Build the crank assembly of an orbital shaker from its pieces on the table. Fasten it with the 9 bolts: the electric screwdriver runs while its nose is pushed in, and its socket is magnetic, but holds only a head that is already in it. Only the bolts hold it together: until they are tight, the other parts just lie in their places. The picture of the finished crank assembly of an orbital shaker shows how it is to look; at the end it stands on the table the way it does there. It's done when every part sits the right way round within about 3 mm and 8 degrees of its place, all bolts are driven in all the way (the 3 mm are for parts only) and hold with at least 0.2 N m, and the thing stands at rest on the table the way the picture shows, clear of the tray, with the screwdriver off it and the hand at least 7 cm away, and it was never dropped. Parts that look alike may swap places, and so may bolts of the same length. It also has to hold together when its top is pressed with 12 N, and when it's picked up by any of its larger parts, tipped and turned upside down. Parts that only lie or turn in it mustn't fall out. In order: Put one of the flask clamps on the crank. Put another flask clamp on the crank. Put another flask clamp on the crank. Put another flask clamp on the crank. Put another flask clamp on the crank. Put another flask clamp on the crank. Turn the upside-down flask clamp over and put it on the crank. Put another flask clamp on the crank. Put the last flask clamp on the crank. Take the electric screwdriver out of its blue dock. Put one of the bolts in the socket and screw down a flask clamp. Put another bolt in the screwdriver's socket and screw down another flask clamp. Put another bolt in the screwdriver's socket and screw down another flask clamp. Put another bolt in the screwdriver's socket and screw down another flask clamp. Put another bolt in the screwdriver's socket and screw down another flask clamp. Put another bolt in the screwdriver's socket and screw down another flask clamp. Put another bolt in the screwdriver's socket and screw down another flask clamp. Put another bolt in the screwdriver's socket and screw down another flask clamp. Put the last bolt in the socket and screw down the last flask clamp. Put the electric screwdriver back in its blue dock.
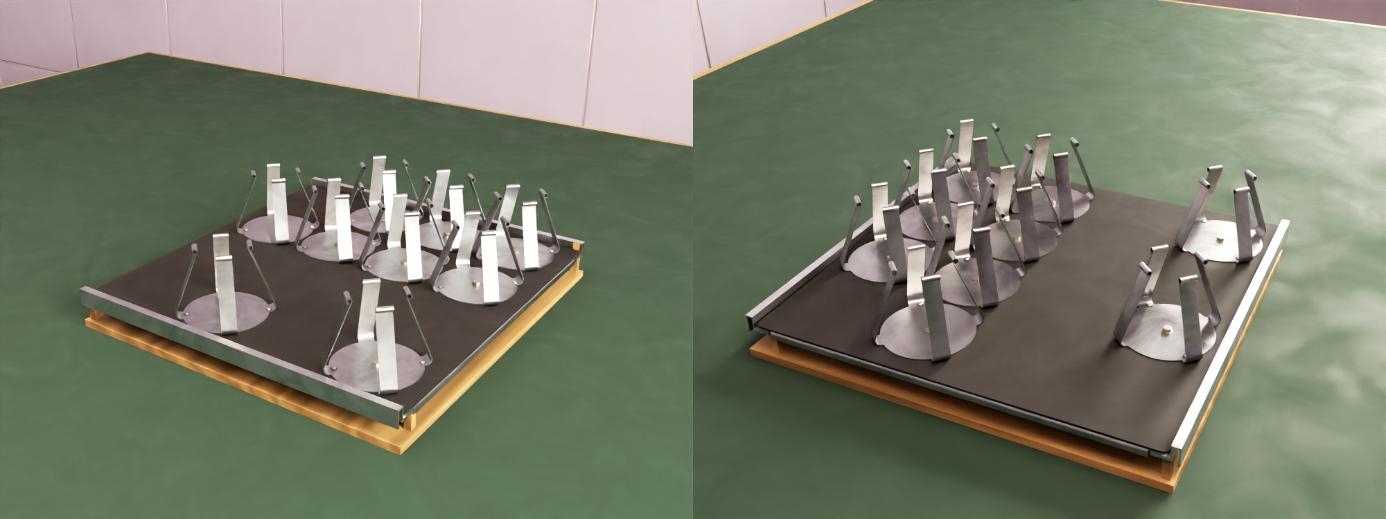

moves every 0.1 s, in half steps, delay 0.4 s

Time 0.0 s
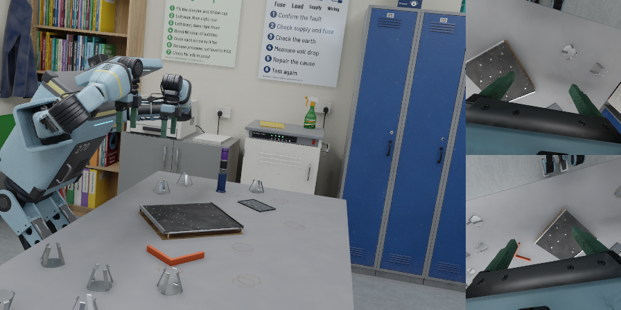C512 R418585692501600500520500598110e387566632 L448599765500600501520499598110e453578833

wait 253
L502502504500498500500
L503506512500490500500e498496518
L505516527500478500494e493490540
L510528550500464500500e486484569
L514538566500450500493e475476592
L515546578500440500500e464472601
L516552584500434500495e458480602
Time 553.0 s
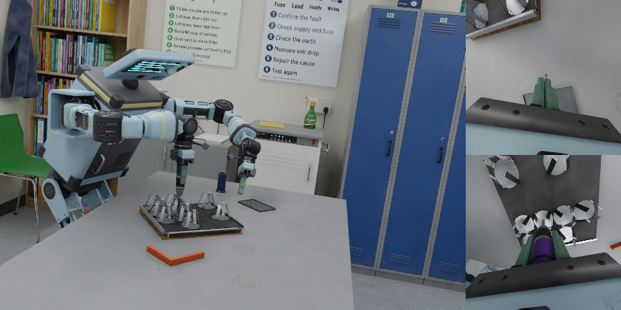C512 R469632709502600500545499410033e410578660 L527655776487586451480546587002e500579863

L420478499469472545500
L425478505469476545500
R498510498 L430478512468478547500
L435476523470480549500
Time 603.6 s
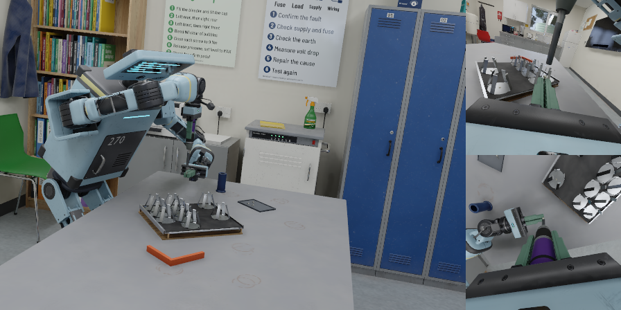C512 R470599767501600500477500403033e435553699 L470639767475499403403500525002e467623893

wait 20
R500504502
R500510504
R498516504
R498516504
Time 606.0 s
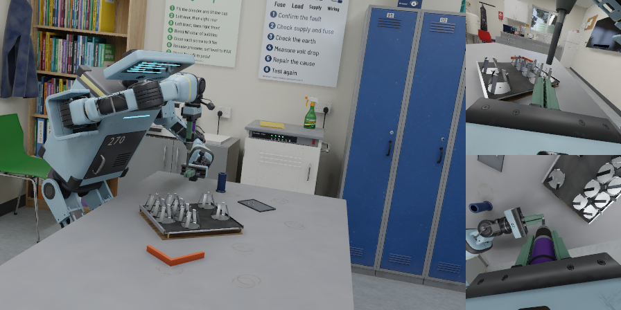C512 R470599767501600500477500403033e435553699 L470639767476499403403500524003e467623894

R500514502
R500510502 L500498500
R500508502
R500504500
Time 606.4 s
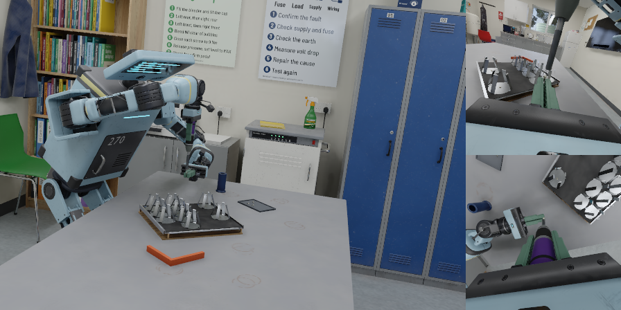C512 R470602768501600500477500403033e435554699 L470639767476499403403500524003e467623894

R500504500
R500504500
R500504500
R500504500 L500498500500502500509
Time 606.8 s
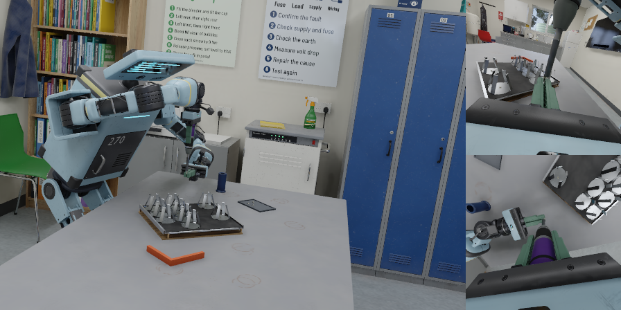C512 R470604768501600500477500403033e436555700 L470639767476499403403500524003e467623894

hold
hold
hold
hold
